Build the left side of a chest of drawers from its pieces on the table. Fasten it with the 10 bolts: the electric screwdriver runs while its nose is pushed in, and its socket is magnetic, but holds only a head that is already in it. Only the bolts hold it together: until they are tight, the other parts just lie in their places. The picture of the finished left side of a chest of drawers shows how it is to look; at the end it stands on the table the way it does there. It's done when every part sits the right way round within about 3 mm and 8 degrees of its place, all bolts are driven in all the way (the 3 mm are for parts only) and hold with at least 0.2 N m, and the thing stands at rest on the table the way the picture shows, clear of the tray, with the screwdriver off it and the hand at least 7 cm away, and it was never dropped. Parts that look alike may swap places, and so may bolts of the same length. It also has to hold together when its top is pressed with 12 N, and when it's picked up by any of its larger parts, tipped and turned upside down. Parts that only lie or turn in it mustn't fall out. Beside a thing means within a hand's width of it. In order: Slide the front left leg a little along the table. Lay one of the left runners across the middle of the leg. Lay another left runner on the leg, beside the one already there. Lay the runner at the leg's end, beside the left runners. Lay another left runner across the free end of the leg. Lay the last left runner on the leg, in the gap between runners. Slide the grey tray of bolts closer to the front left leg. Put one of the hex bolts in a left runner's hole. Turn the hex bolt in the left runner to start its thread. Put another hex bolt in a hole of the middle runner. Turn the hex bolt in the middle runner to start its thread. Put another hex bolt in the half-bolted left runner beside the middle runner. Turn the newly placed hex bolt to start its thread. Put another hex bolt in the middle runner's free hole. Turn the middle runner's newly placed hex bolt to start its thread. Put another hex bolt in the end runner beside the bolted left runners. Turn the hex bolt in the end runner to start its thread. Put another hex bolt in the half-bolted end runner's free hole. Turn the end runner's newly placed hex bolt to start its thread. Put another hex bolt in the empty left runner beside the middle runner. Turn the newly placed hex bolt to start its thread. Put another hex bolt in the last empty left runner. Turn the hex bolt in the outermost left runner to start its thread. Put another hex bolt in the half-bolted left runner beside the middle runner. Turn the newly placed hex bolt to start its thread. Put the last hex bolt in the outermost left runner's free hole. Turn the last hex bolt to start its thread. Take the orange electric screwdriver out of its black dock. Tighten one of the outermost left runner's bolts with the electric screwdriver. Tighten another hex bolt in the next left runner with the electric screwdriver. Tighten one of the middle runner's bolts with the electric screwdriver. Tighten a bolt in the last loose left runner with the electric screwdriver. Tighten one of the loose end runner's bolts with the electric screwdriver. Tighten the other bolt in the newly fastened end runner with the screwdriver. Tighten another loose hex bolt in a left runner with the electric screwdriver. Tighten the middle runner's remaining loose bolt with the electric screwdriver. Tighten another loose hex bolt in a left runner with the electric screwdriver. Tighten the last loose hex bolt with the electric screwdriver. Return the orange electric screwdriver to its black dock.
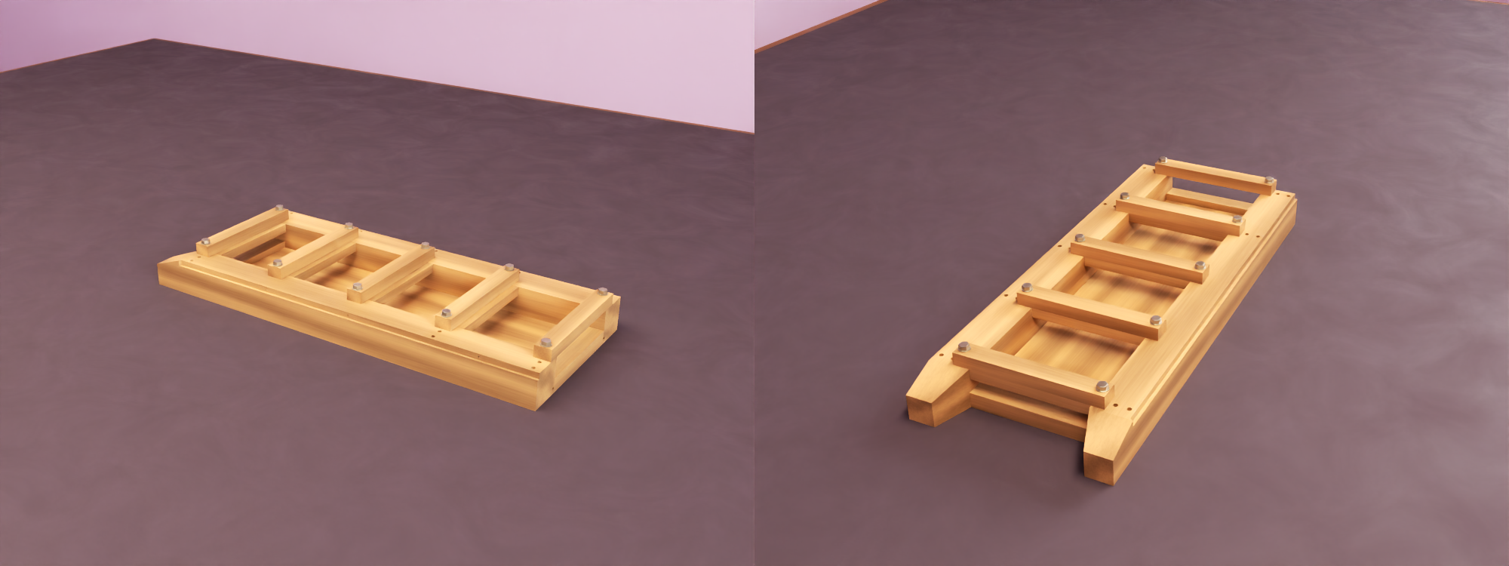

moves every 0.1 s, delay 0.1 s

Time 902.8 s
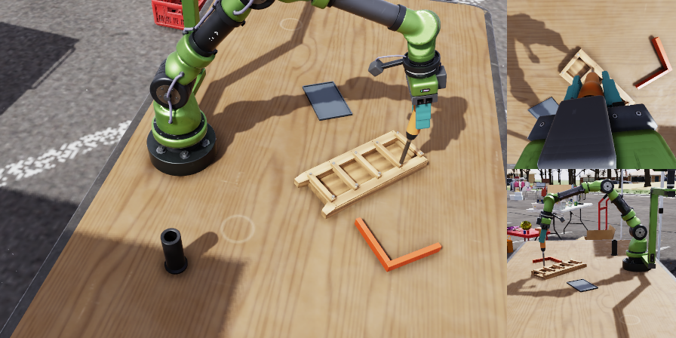C548 R597676450525597497492499400039e507603460

hold
R500506500
R500507500
hold
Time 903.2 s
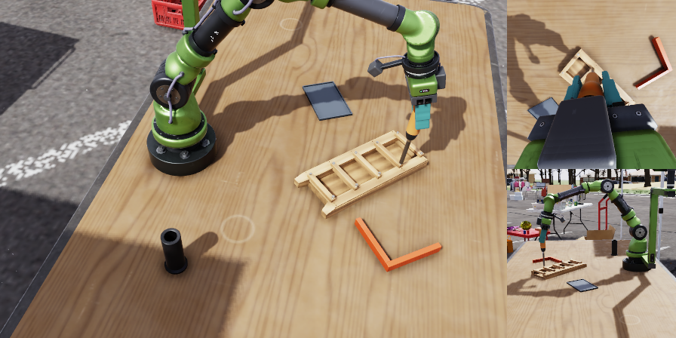C548 R597676450525597497492499400039e507603460

hold
hold
R500507500
hold
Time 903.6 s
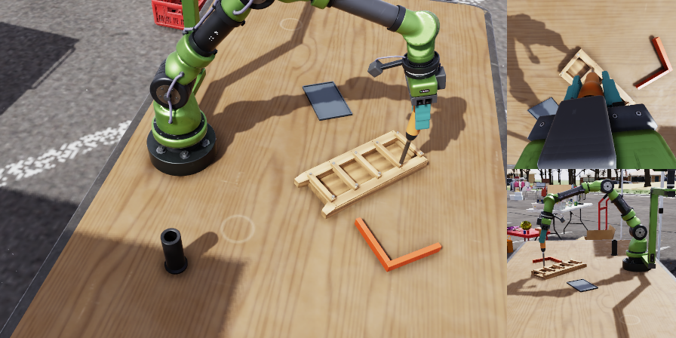C548 R597676450525597497492499400039e507603460

hold
R500507501
hold
R500508500
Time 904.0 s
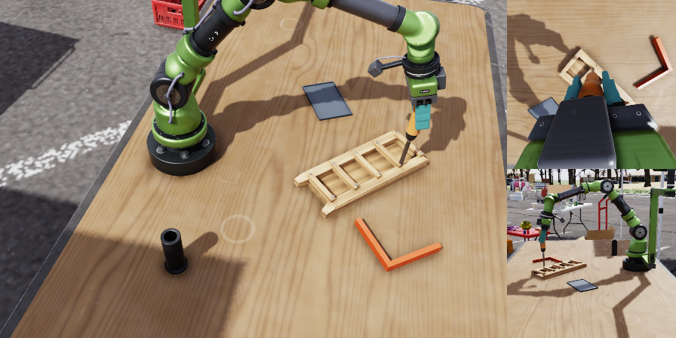C548 R597676450525597497492499400039e507603460

hold
R500507500
hold
hold
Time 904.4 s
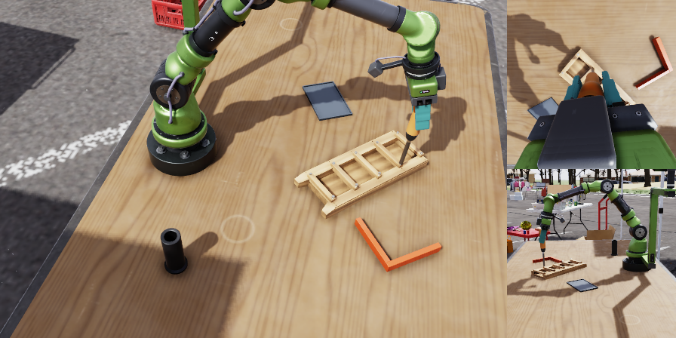C548 R597677450525597497492499400039e507603460

hold
R499507501
R499508501
hold
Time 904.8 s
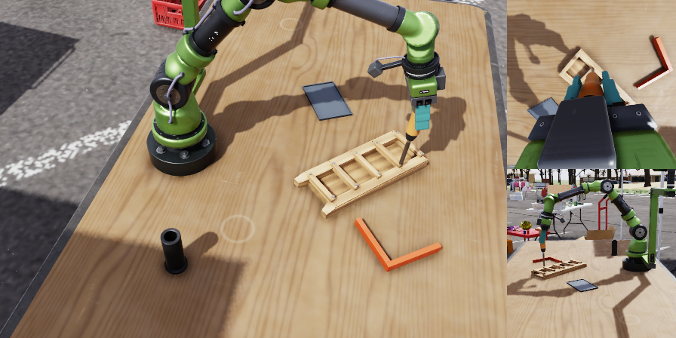C548 R597677450525597497492499400039e507603460

R500507500
hold
R500508500
hold
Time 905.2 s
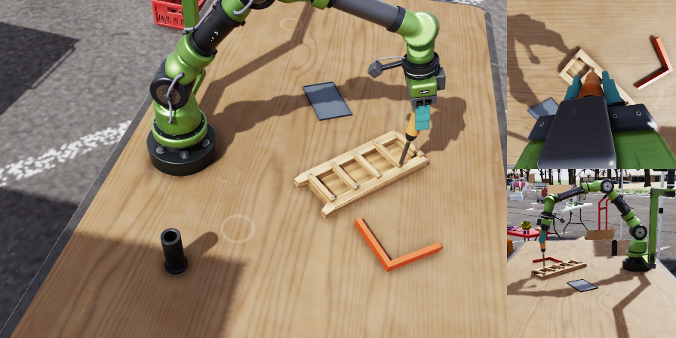C548 R597677450525597497492499400039e507603460

hold
hold
hold
hold
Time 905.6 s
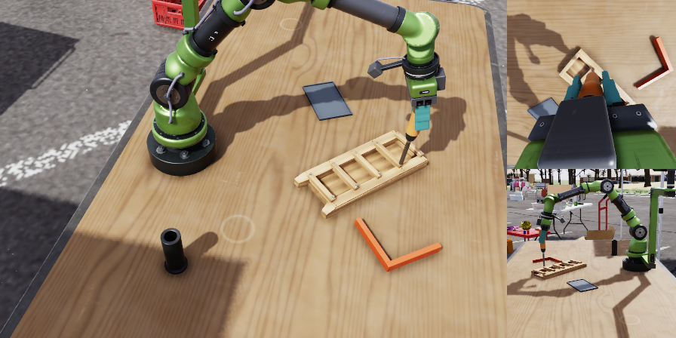C548 R597677450525597497492499400039e507603460

hold
hold
hold
hold
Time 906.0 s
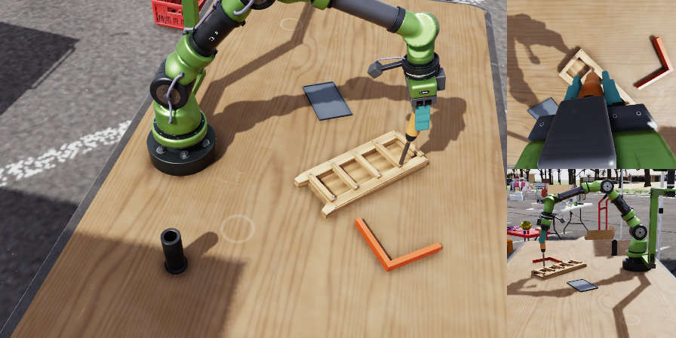C548 R597677450525597497492499400039e507603460

hold
R500508500
hold
hold
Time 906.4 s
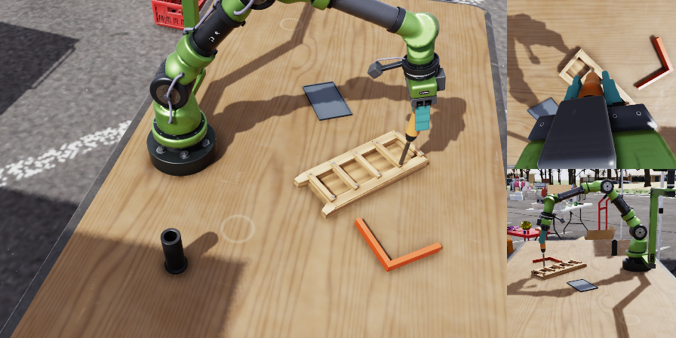C548 R597677450525597497492499400039e507604460

hold
hold
hold
hold
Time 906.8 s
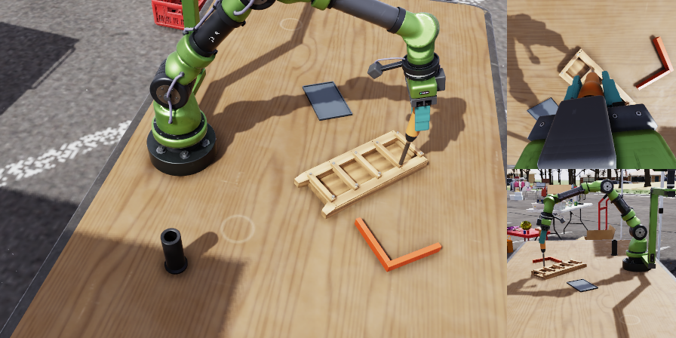C548 R597677450525597497493499400039e507604460

hold
hold
hold
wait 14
R499506501500501500500
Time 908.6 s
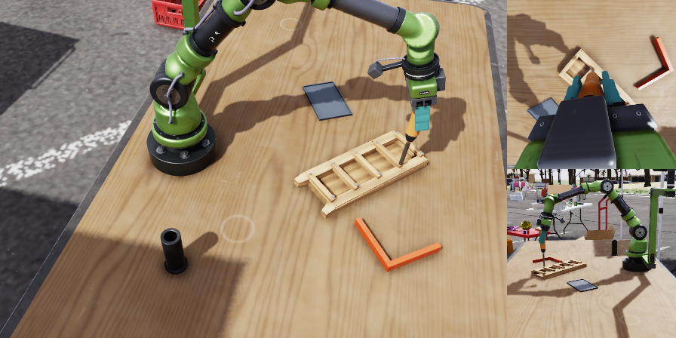C548 R597677450525597497492499400039e507604460

R498505502499501499500
R496503505497500498500
R494502508494500496500
R491503513490500494500
